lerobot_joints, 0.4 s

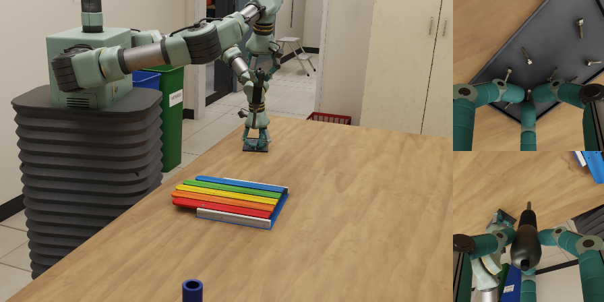R joints 103 4 -76 64 -117 122 13, 536 59 1087, -6 23 -97, -99 -16 2, 28, tips 0 -25 144, 18 10 143, -18 10 143. L joints 96 43 -127 91 -110 67 108, 535 314 764, 8 6 -100, 22 97 8, 12, tips 0 14 133, 12 -7 132, -12 -7 133. Torso joints 311. Base. Camera 621 -1565 1421, -10 94 -34, 99 12 2
{"right_j1.pos": 103.4, "right_j2.pos": 4.3, "right_j3.pos": -76.4, "right_j4.pos": 64.0, "right_j5.pos": -116.9, "right_j6.pos": 121.6, "right_j7.pos": 13.2, "right_grip.pos": 20, "right_thumb_x.pos": 0.0, "right_thumb_y.pos": -24.7, "right_thumb_z.pos": 144.4, "right_index_x.pos": 17.7, "right_index_y.pos": 10.2, "right_index_z.pos": 143.2, "right_middle_x.pos": -18.4, "right_middle_y.pos": 10.4, "right_middle_z.pos": 143.3, "left_j1.pos": 96.5, "left_j2.pos": 42.6, "left_j3.pos": -126.6, "left_j4.pos": 91.3, "left_j5.pos": -110.5, "left_j6.pos": 67.1, "left_j7.pos": 108.5, "left_grip.pos": 8, "left_thumb_x.pos": 0.0, "left_thumb_y.pos": 13.8, "left_thumb_z.pos": 133.0, "left_index_x.pos": 12.1, "left_index_y.pos": -7.0, "left_index_z.pos": 132.5, "left_middle_x.pos": -12.1, "left_middle_y.pos": -7.2, "left_middle_z.pos": 132.9, "t1.pos": 310.5, "forward.pos": 0.0, "left.pos": 0.0, "turn_left.pos": 0.0}

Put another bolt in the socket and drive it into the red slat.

{"right_j1.pos": 103.5, "right_j2.pos": 4.3, "right_j3.pos": -76.3, "right_j4.pos": 64.0, "right_j5.pos": -116.9, "right_j6.pos": 121.7, "right_j7.pos": 13.2, "right_grip.pos": 9, "right_thumb_x.pos": -1.0, "right_thumb_y.pos": -9.6, "right_thumb_z.pos": 137.4, "right_index_x.pos": 3.9, "right_index_y.pos": 2.6, "right_index_z.pos": 136.0, "right_middle_x.pos": -0.4, "right_middle_y.pos": -1.6, "right_middle_z.pos": 132.3, "left_j1.pos": 96.3, "left_j2.pos": 42.6, "left_j3.pos": -126.6, "left_j4.pos": 91.4, "left_j5.pos": -110.6, "left_j6.pos": 66.9, "left_j7.pos": 108.7, "left_grip.pos": 4, "left_thumb_x.pos": 0.0, "left_thumb_y.pos": 7.8, "left_thumb_z.pos": 133.0, "left_index_x.pos": 8.1, "left_index_y.pos": -4.7, "left_index_z.pos": 133.2, "left_middle_x.pos": -7.1, "left_middle_y.pos": -4.2, "left_middle_z.pos": 132.9, "t1.pos": 310.6, "forward.pos": 0.0, "left.pos": -0.2, "turn_left.pos": 0.0}
